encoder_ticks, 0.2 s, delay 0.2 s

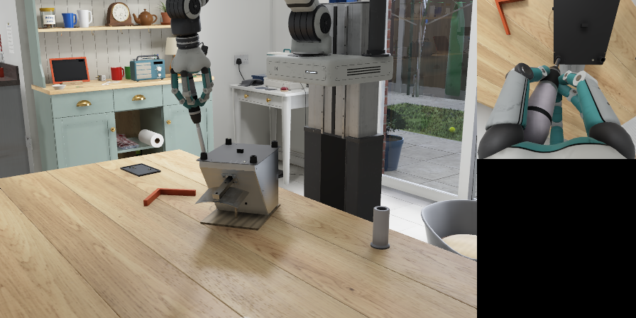R joints -18 37 88 -2 63 -55, 599 164 348, -13 -8 -99, 28 95 -11, 17, tips 0 -32 149, 15 -3 145, 6 5 140, -5 9 141, -17 3 145. Torso joints 835. Base. Camera 1339 1481 571, -54 -81 -24, -83 56 -2
1849,2472,3048,2028,2769,1428,17,0,-32,149,15,-3,145,6,5,140,-5,9,141,-17,3,145,835,0,0,2048

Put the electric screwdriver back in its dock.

1848,2474,3047,2027,2767,1429,2,-1,3,131,2,-2,138,-4,-5,131,4,-5,130,9,-16,132,835,0,0,2048
